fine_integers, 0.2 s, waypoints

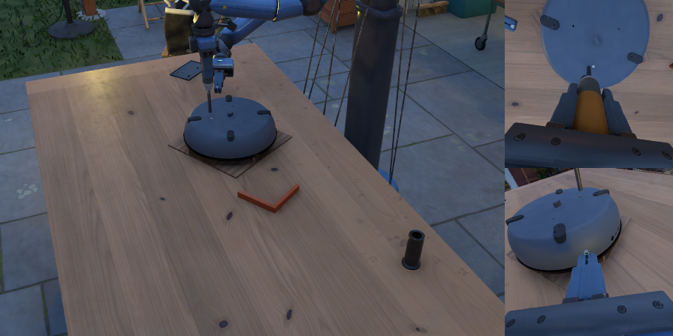R 474 -133 854, 54 76 -38, 82 -58 0, 2. L 597 40 1027, -1 0 -100, 30 95 0, 34. Base. Camera 1331 1519 1855, -42 -69 -59, -85 52 -1
47367,-13279,85391,-20006,-10317,-13443,183,59748,3952,102716,-4820,-30909,-46,3383,0,0,0

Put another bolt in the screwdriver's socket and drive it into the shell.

47356,-13301,85419,-20005,-10318,-13447,0,59540,3589,102981,-4821,-30935,-66,2209,-3,-1,-1
